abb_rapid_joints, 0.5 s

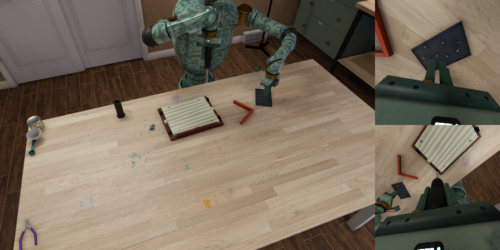R joints 124 32 -78 101 -121 139 51, 469 -134 325, 0 0 -100, -50 -86 0, 33. L joints 92 43 -84 96 115 -107 108, 547 219 56, 0 0 -100, -36 93 0, 11. Torso joints 212. Base. Camera 1466 -570 1030, -64 20 -74, 32 95 -1
T_ROB_R: MoveAbsJ [124.5,32.5,-78.2,100.6,-120.7,138.7,50.8], vmax, fine, tool0;
T_ROB_R: g_MoveTo 32.9;
T_ROB_L: MoveAbsJ [91.6,42.5,-84.2,95.9,114.8,-107.3,108.0], vmax, fine, tool0;
T_ROB_L: g_MoveTo 11.2;
Set_torso [212.3];
Set_base [0.0,0.0,0.0];

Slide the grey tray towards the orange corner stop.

T_ROB_R: MoveAbsJ [124.6,32.5,-78.1,100.5,-120.7,138.8,50.7], vmax, fine, tool0;
T_ROB_R: g_MoveTo 0.0;
T_ROB_L: MoveAbsJ [92.8,42.3,-85.2,95.1,115.3,-106.6,115.9], vmax, fine, tool0;
Set_base [0.2,0.1,0.0];
